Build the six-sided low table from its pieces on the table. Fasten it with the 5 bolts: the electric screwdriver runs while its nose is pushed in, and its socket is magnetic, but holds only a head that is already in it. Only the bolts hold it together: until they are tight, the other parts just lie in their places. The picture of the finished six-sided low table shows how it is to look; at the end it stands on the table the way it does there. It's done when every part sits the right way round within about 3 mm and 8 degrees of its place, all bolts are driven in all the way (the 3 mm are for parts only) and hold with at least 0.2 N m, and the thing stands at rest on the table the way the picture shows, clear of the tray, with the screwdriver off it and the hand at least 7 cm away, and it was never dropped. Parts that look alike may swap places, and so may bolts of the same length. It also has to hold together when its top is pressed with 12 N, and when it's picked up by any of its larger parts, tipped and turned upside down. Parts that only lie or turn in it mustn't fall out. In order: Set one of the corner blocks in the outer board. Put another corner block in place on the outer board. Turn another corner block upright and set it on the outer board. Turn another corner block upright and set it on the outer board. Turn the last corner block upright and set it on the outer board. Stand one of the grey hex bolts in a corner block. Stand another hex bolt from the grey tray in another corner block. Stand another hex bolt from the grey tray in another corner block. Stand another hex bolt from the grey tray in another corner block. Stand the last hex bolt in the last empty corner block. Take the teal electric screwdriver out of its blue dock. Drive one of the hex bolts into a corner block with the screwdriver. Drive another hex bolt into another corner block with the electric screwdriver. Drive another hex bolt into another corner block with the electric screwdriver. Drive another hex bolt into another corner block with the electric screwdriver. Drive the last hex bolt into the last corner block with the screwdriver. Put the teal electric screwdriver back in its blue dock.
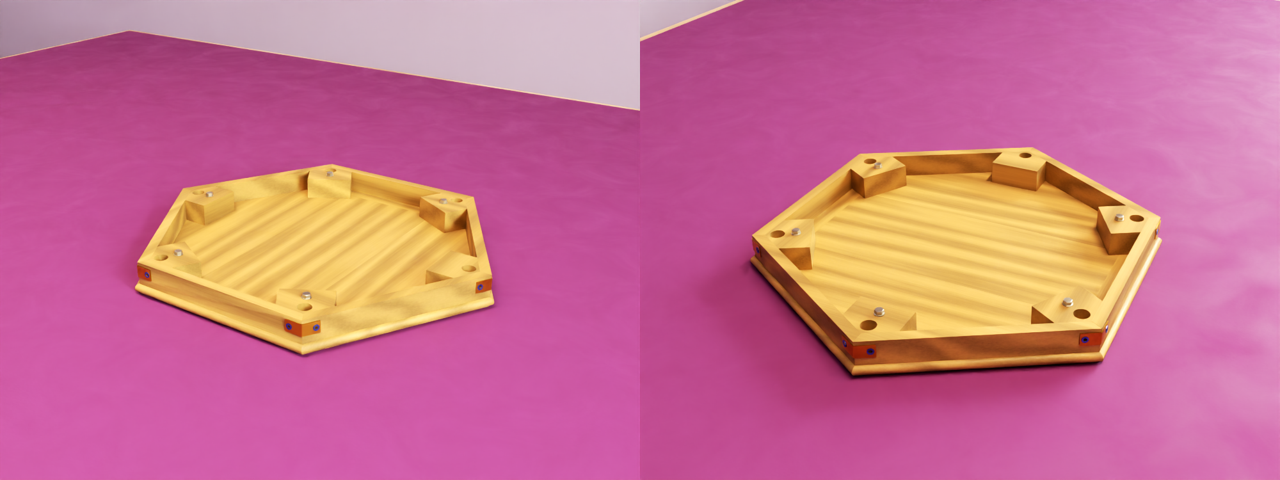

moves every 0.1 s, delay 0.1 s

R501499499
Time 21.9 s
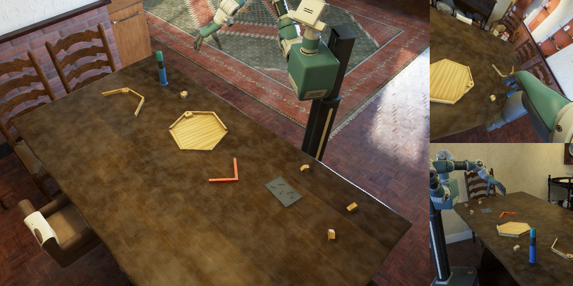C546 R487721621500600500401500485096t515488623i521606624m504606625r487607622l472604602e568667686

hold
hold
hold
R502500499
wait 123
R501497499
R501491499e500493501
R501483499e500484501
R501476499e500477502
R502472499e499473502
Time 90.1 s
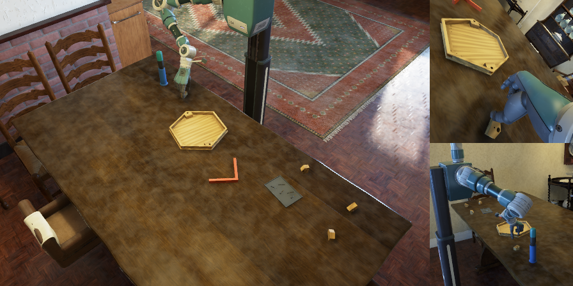C546 R452795633500600499464500407037t515511624i515582625m506543573r490540564l479539558e427706721

R494508533501504501500t500507500i500495500m500501500
R496505522501503500500t501511499i501491499m500500497r500501498l500501498
Rt501516498i501486498r500500497l501501497
Rt500497500i500502500m500500501r500500501l500500501
Rr500500502l500500502
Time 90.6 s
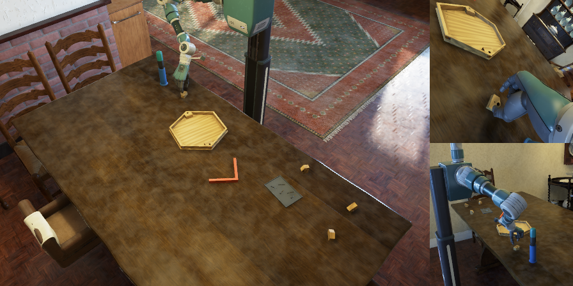C546 R450797643500600500460500408019t516523623i516572624m506543572r490540564l479539557e430704728

Rr500500502
Rr500500501l500500501
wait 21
R501500500
R502506501
R502514501
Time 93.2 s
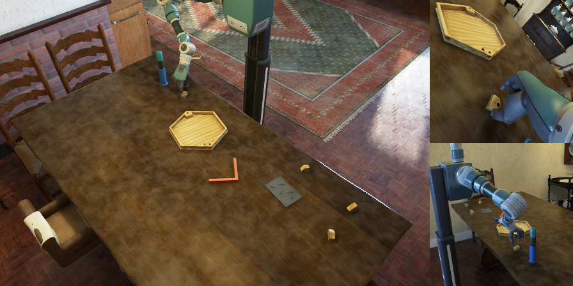C546 R450797643500600500460500408033t515514624i515580625m506544574r490540566l478539560e430704728

R502517501e500507495
R501516501499501500500
R501513501
R502510500
R502506499
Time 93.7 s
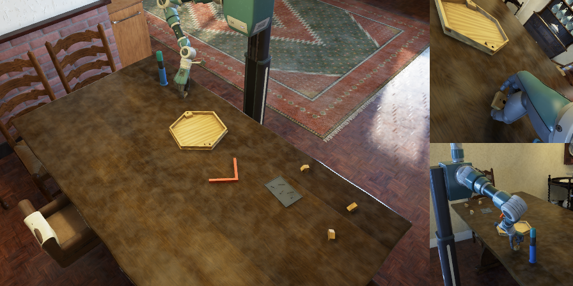C546 R450806643500600500459500409033t515514624i515580625m506544574r490540566l478539560e431708726

hold
hold
Rt500503500i500499500
Rt500506500i500495500
hold
Rt500505500i500495500
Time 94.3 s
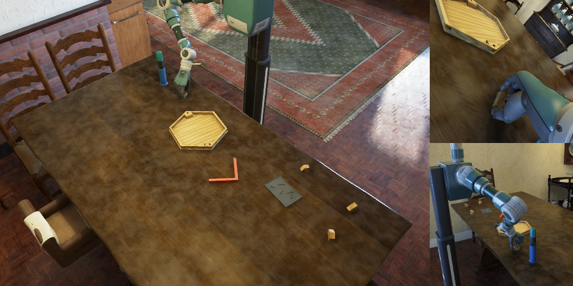C546 R450807643500600499459500409027t515518624i515576625m506544574r490540566l478539560e431709726

Rt500504500i500496500
Rt500504500i500496500
Rt500504500i500496500
Rt500502500i500498500
Rt500506499i500494499m500500498r500501498l500500498
Rt500509498i501490498m500500497r500500497l501500497
Rm500500497
Rt500510498i501489498m500500497r500500497l501501497
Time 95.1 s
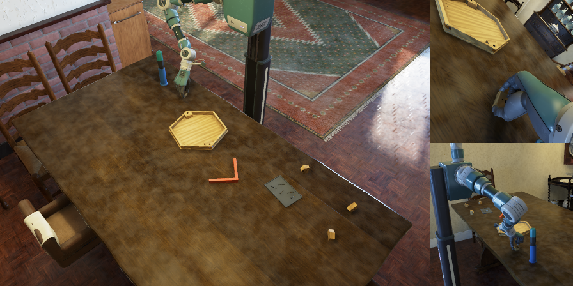C546 R450807643500600499459500409021t515522624i515573625m506544571r490540564l479539557e431709726

Rt501510498m500500497r500500497
Rm500500497l500500498
Rm500500497r500500497l500500498
Rm500500497l500500498
Rm500500497r500501497l500501498
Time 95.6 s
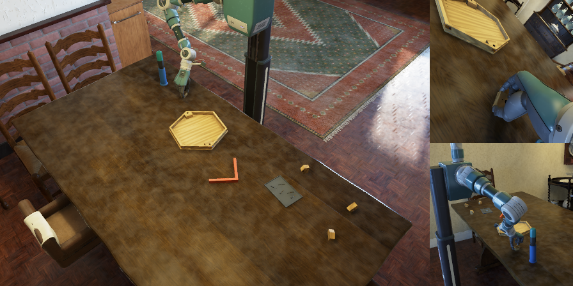C546 R450807643500600499459500409021t515522624i515572625m506544567r490540559l479540554e431709726

Rm500500497l500501498
Rr500501498
Rm500501498
Rr500501499l500501499
hold
Rr499501499
Rr499501499
hold
R501495500r500501499
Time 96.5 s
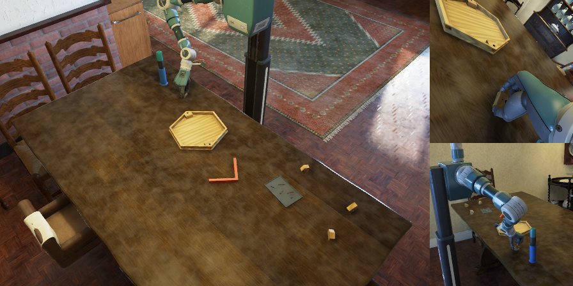C546 R450807643500600499459500409022t515522624i515572625m506545563r490542556l478542551e431709726

R501483500
R501472496500499501500
R501466486500498500500t500510498
R500468473500496500500e489488488
R498475460500495500500
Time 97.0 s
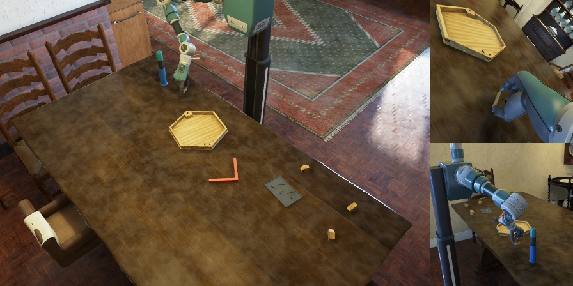C546 R450795639500600499461499408022t515522624i515572625m506545563r490543556l478542551e430704727

R498482451501494500500
R497488449501493500500
R497492448500492500500
R497496448499492501500e489500454
R497499447499492501500
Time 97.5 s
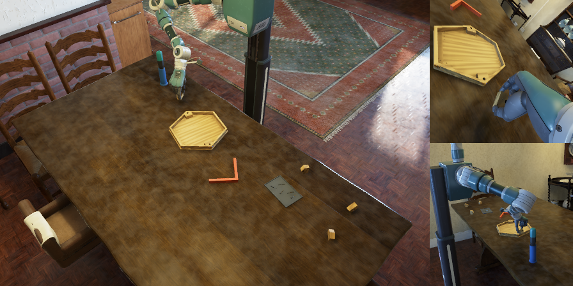C546 R447788611500600500474500403022t515522624i515572625m506545563r490543556l478542551e421704703

R497501447500492501500
R498503448500492500500
R499507449500493500500
R499512452500494500500
R499517456499494501500e508503455
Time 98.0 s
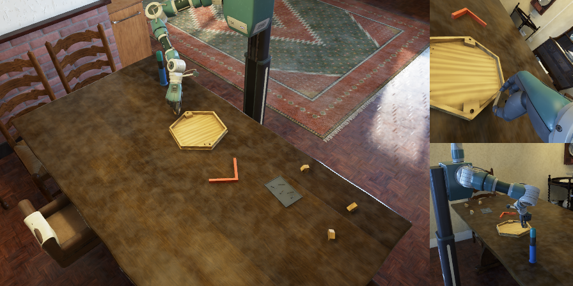C546 R445791584500600501487501401022t515522624i515572625m506545563r490543556l478542551e421705676

R499518462499494501500
R499516470499496500500
R499511479499497500500
R500505490
hold
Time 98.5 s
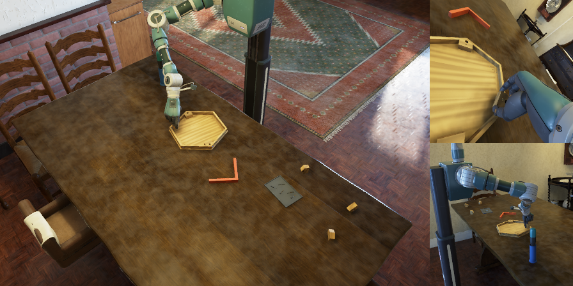C546 R444798570499600500495500400022t515522624i515572625m506545563r490543556l478542551e424706662

R502500501
hold
hold
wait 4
R500504501500501501500
R499510501501503501500
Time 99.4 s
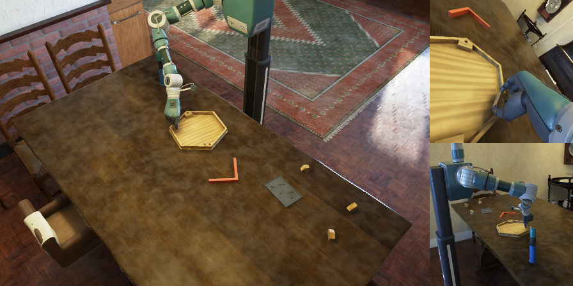C546 R444799570499600499495499400022t515522624i515572625m506545563r490543556l478542551e425707661

R500512501
R501509500t501510498
R500506500
R499505500
R499504501
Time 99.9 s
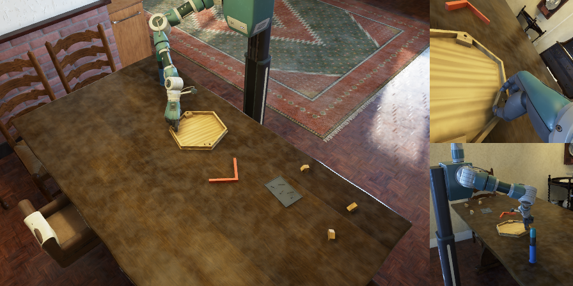C546 R443804570498600500492500400022t515522624i515572625m506545563r490543556l478542551e426710661

R500503501
R499502500
R499501500
R500501500
hold
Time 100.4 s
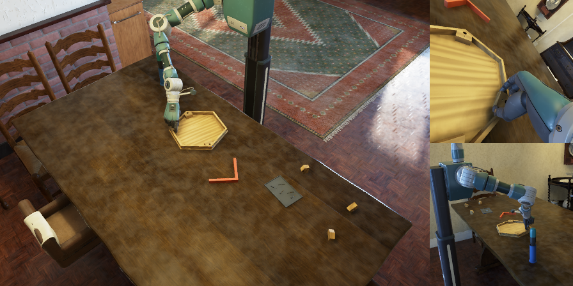C546 R443805570499600500492500400022t515522624i515572625m506545563r490543556l478542551e427711661

R500502500
R501502500
R501502500t500509499
Ri501493499
Ri501492499
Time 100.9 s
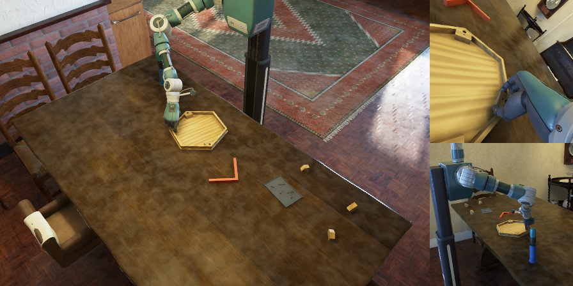C546 R442806570498600500492500400018t515524624i515569625m506545563r490543555l478542551e427711661

Rt500509498
Rt501509498
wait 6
R502500500
R503500500
R504500500t501506499i501494499
Rt500502500i500498500
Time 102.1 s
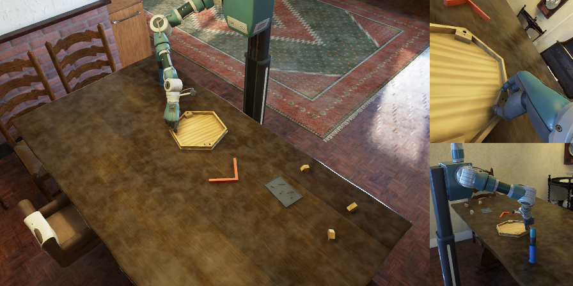C546 R442806570498600500492500400017t515525624i515569625m506545563r490543555l478542551e427711661

Rt500499500i500501500
Rt501499500i500501500
Rt501498500i500502500
Rt501498500i501502500
Rt500494500i500506500m500499502r500499502l500499502
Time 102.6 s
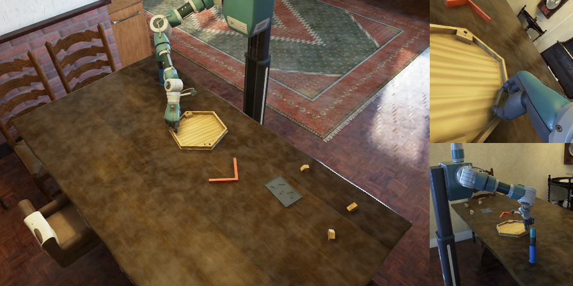C546 R443806570499600500492500400021t515522624i515572625m506545563r490543555l478542551e427712661

Ri500505500m500499506r500499505l500499504
Rm500498507r500499506l500499504
Rm500499507r500499505l500499505
R501497500t500498500i500502500m500500505r500499505l500499504
R505488500t500497500i500503500m500501504r500499504l500499504
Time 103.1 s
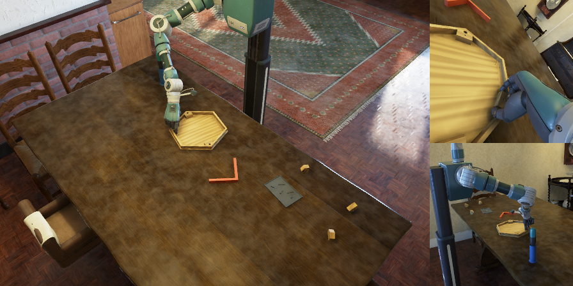C546 R443805570498600500492500400028t515517624i515577625m506543572r490541562l479540557e427711661

R507478500r500499503
R507473500t500498500i500503500
R505476500r500500501e494484501
R503485500i500501500
hold
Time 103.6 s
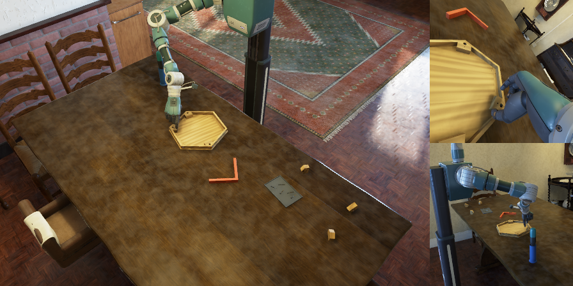C546 R445794570498600500492500400033t515514624i515580625m506544574r490540566l479539559e424705662

hold
hold
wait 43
R510499500
R522497501500500502500
R535496501
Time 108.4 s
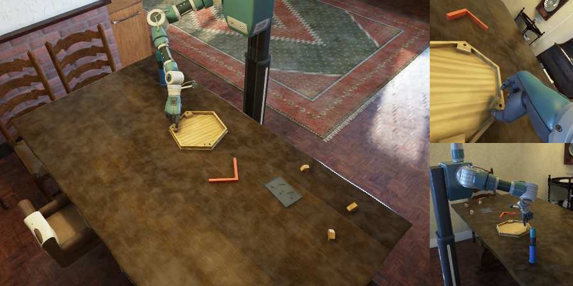C546 R447794570498600500492500400033t515514624i515580625m506544574r490541566l479539559e424707662

R543495501500499503500
R549496502500499503500e510512488
R551497502500499503500
R552499502500499504500
R552499502500500504500e517516479
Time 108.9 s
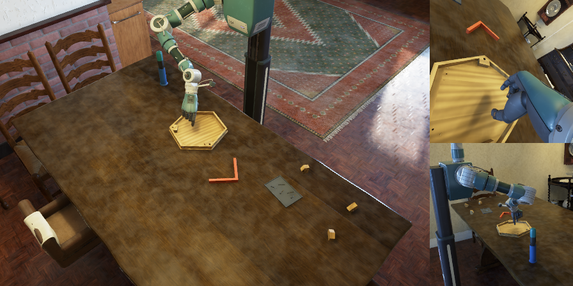C546 R470792571493600500493500400033t515514624i515580625m506544574r490541566l479539559e430714656

R552499502500500504500
R551500501501499504500
R551500501501499504500
R552500502500499504500e528514474
R552501502500499503500
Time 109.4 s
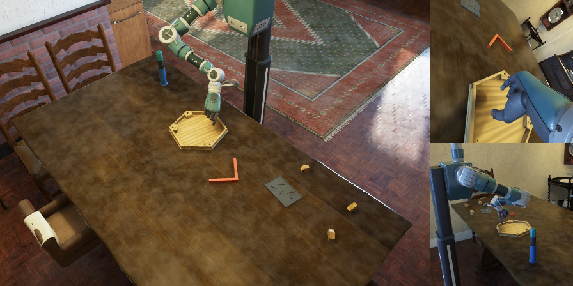C546 R497792571486599501494500400033t515514624i515580625m506544574r490541566l479539559e443723643

R551501502500499503500
R549501502500499503500e536521483
R546500502500499503500e538527491
R539500502500500503500e536528499
R531500502500500502500e531524503
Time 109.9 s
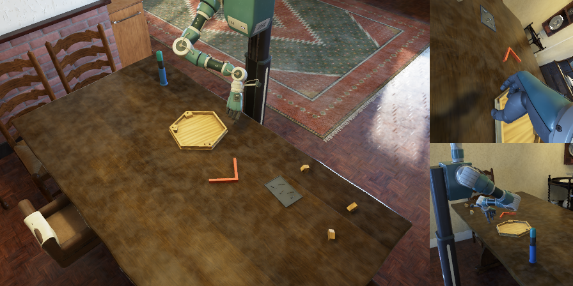C546 R522792572481598500496500400033t515514624i515580625m506544574r490541566l479539559e461734636

R518500501
R507500501
hold
hold
hold
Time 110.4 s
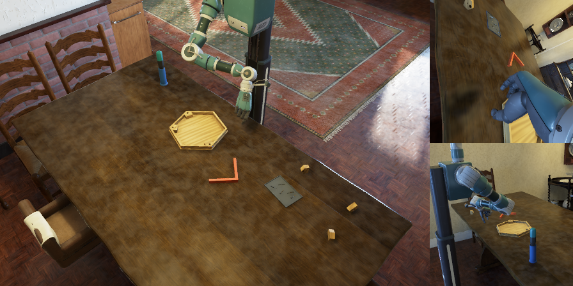C546 R528792572479598500496499400033t515514624i515580625m506544574r490541566l479539559e466738636

hold
B500502500
B500508500
B500517500
R502501499500500501500 B500526500
R503501498 B500534500
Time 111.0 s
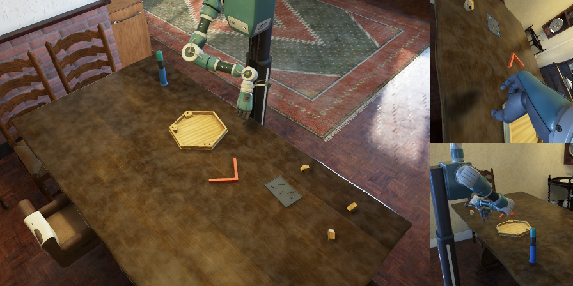C546 R531792569480598500496499400033t515514624i515580625m506544574r490541566l479539559e470738632

B499541500
B499548500
B500553500
B500557500
B500560500
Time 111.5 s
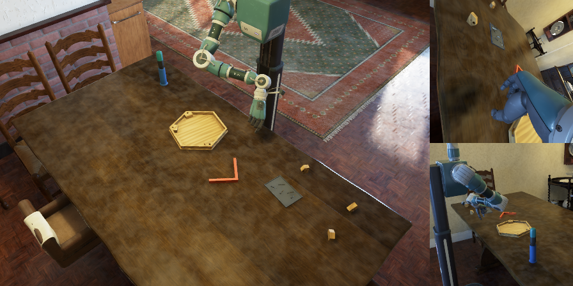C546 R548792551479598500496499400033t515514624i515580625m506544574r490541566l479539559e488738613

B499562500
B499563500
B500563500
B500562500
B500559499
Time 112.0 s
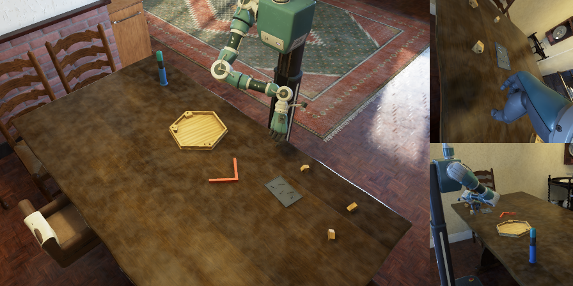C546 R570792527479598500496499400033t515514624i515580625m506544574r490541566l479539559e510738589

B499556499
B500551500
B500545500
B500537500
B499530500
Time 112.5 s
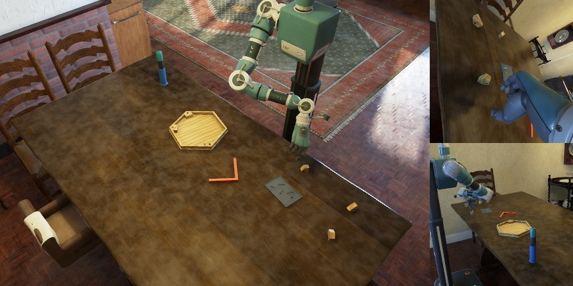C546 R589793506479598500496499400033t515514624i515580625m506544574r490541566l479539559e528738570

B500522500
B500514500
hold
hold
hold
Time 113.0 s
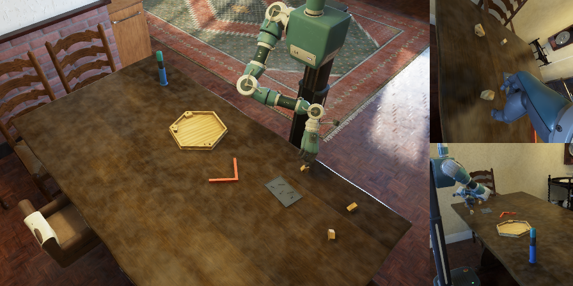C546 R595793500479598500496499400033t515514624i515580625m506544574r490541566l479539559e532738565

hold
hold
hold
hold
hold
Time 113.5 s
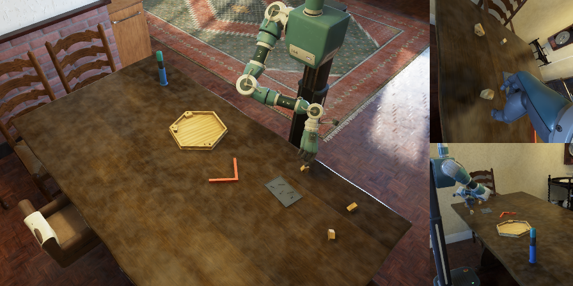C546 R594793501479598500496499400033t515514624i515580625m506544574r490541566l479539559e532738565

hold
hold
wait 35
R499500501500499500500
R492499504500496501500e491502509
R482499507500492502500e482503517
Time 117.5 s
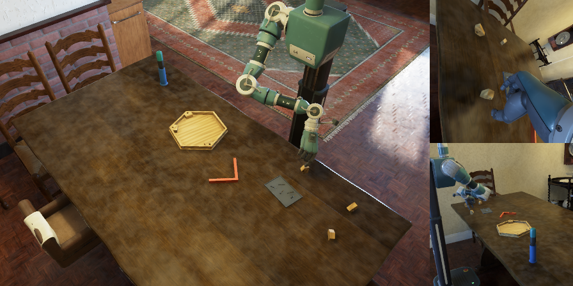C546 R593792501478598500498499400033t515514624i515580625m506544574r490541566l479539559e531738567

R473498511500488503500
R467498513499485504500
R463498515499483505500
R462498515499482505500
R461498516499482504500
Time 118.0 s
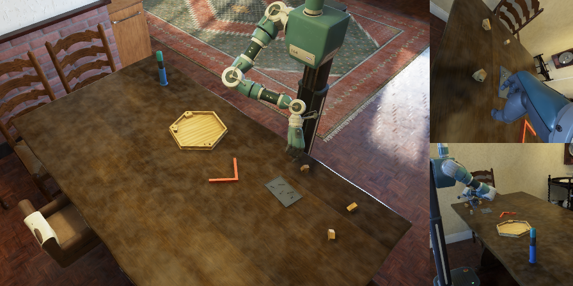C546 R575791508472596492525499403033t515514624i515580625m506544574r490541566l479539559e512731578

R461498516499482504500e460469525
R461498516499482505500
R461497515498482505500
R463498515498483504500
R465498514498485503500e477468525
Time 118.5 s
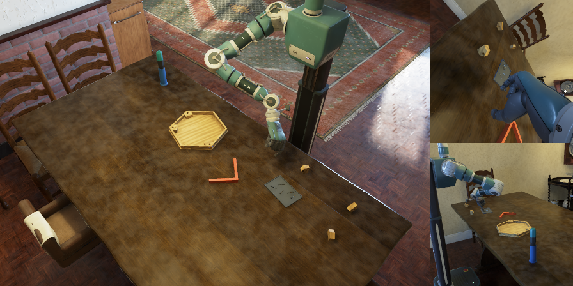C546 R554790516469593479555500417033t515514624i515580625m506544574r490541566l479539559e494715593

R472498512498487502500
R478499509499489502500
R488500505
hold
R501500500500500500500
